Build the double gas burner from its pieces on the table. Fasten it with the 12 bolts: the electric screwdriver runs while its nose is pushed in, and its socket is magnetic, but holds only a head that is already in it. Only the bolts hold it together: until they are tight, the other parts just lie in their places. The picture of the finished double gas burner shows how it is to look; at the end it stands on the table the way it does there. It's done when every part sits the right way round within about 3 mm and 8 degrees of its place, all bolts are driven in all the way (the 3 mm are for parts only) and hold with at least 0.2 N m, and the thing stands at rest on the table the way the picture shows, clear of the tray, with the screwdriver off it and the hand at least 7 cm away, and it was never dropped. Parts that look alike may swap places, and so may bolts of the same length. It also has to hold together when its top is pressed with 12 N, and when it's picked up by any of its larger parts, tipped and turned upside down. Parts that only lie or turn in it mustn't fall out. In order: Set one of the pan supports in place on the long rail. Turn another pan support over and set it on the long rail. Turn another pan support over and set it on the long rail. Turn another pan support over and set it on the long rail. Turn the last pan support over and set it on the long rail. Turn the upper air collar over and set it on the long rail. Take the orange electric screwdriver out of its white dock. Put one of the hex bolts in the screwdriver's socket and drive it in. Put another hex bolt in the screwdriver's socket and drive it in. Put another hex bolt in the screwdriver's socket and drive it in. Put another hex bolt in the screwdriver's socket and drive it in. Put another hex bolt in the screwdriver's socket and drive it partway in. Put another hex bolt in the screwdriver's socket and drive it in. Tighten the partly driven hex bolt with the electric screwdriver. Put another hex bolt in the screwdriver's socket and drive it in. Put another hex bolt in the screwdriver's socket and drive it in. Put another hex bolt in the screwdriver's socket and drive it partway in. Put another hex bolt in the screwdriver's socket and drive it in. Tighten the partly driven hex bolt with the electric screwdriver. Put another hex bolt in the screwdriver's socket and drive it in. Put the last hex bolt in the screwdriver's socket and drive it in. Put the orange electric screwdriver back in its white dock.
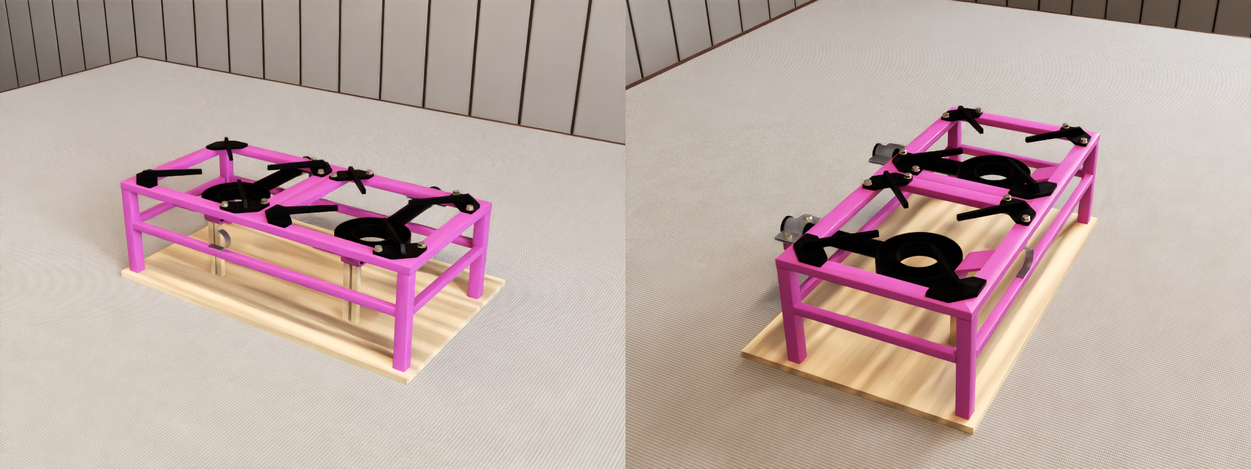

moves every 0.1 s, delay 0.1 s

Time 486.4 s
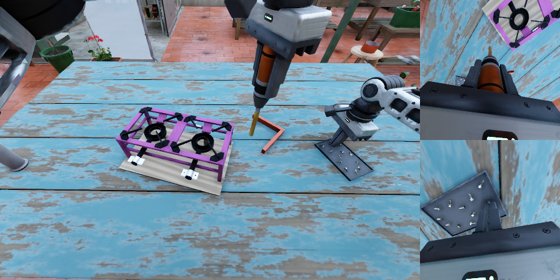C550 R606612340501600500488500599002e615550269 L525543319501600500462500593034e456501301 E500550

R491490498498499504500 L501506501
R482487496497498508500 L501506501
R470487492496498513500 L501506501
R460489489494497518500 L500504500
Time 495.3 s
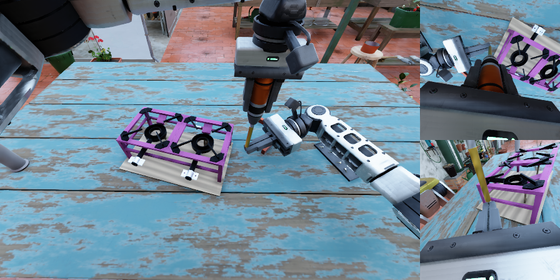C550 R525594321409522466465501594001e598576271 L525558321501600500400501507034e455508304 E500550

hold
L500500500500498500500
hold
hold
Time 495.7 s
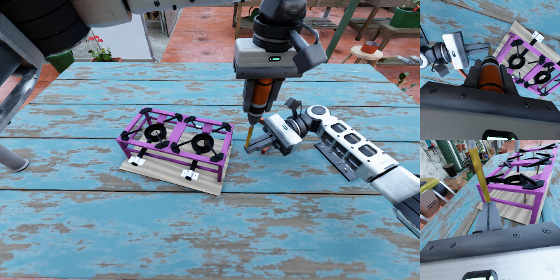C550 R525593321409522466465501594002e598576271 L525558321501600499400501497034e455508304 E500550

Le515577508
Re502499501
hold
hold
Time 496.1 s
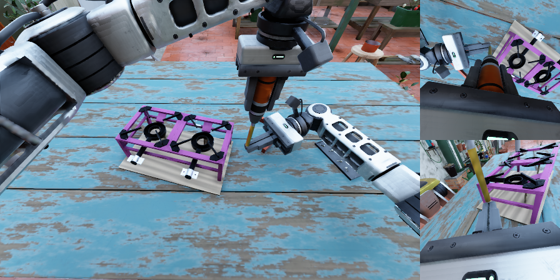C550 R524590319409521465465501594002e598573270 L524554320500600500400500497034e457521304 E500550

hold
hold
hold
hold
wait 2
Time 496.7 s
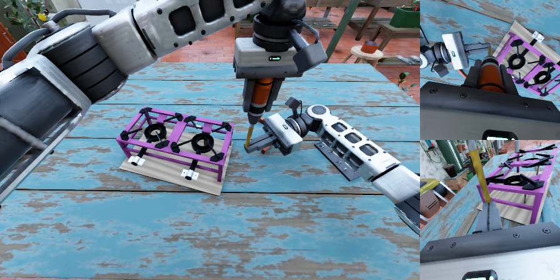C550 R525593321408521466465501594002e599575271 L525558321501600499400501497034e458527306 E500550

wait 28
R500501500500500500515
R500501500500500500511
hold
hold
